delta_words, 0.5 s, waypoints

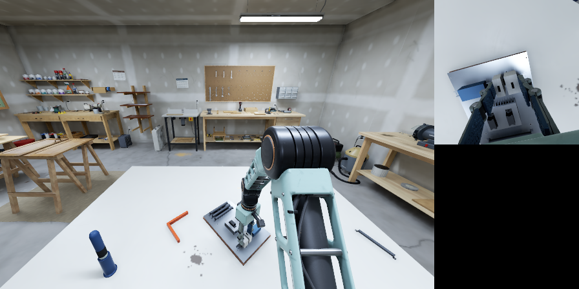R 131 645 467, -1 100 0, -78 0 -63, 50. Base. Camera 720, 0 37 93, 100 0 0

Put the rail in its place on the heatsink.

R left 1 down 3 tipaway 0 close 10 B500500500
